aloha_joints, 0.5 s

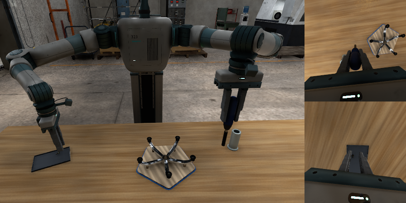R joints 69 63 -82 107 -101 79 -62, 549 -381 50, 1 5 -100, 96 28 3, 28. L joints 89 44 -78 92 -91 101 -133, 651 295 246, 0 0 -100, 0 -100 0, 31. Torso joints 688. Camera 1173 22 586, -89 1 -46, 2 100 -1
[1.547, 0.776, -1.357, 1.608, -1.586, 1.764, -2.313, 0.24, 1.198, 1.094, -1.438, 1.868, -1.767, 1.384, -1.080, 0.22, 0.688]

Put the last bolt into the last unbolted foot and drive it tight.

[1.548, 0.776, -1.357, 1.608, -1.584, 1.766, -2.313, 0.12, 1.181, 1.081, -1.461, 1.841, -1.814, 1.390, -1.106, 0.22, 0.688]
